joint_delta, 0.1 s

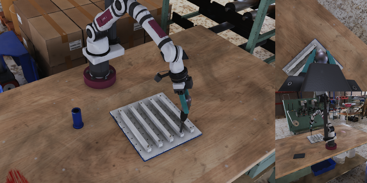R joints -6 40 75 -2 57 -54, 544 98 181, 27 20 -94, 60 -80 0, 34. Camera 1101 -553 968, -61 45 -65, 57 82 3

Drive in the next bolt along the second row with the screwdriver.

R500502504503492501466
